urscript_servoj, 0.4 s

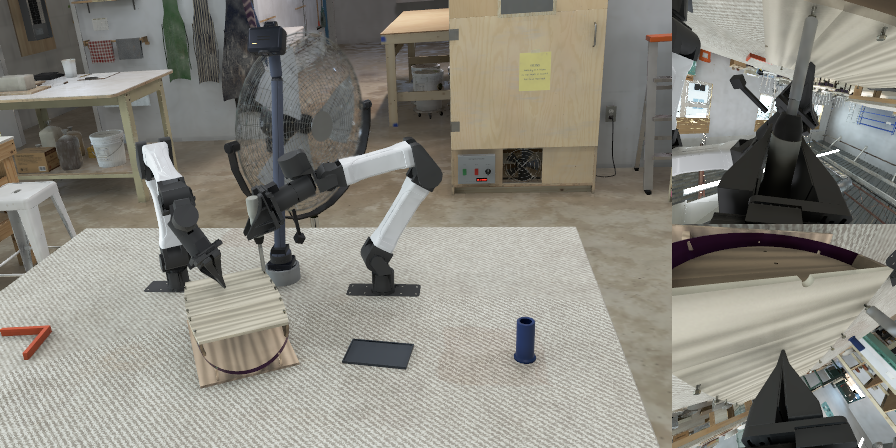R joints 35 -10 118 39 69 1, 284 -67 129, 21 59 -78, -68 66 31, 0. L joints 70 -34 133 8 102 4, 208 -7 230, 52 -80 -29, 84 54 0, 29. Camera 1657 535 852, -91 -20 -37, -18 98 -8
servoj([0.6093, -0.1707, 2.0534, 0.6796, 1.1993, 0.0172]) # right
rq_move(255) # right
servoj([1.2179, -0.6011, 2.3283, 0.1447, 1.7798, 0.0678]) # left
rq_move(155) # left

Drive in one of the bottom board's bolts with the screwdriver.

servoj([1.2193, -0.6169, 2.3473, 0.1367, 1.7815, 0.0688]) # left
rq_move(189) # left
